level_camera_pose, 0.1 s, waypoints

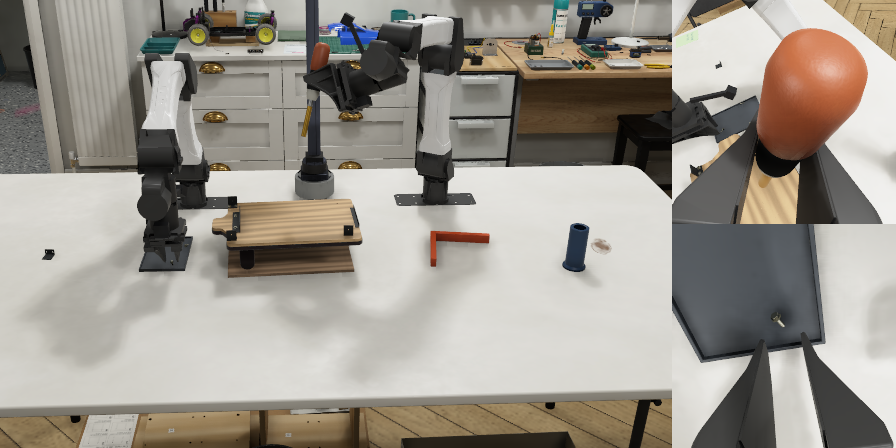R -342 807 1476, 0 100 -4, 100 0 6, 24. L -49 471 1641, -89 39 24, 40 38 83, 29. Camera 835, 0 44 90, 100 0 0
R414702619500600496600500506024 L488618660411539524540538583029

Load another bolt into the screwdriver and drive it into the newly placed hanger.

R414702619500600497600500506022 L488618660411539524540538584019
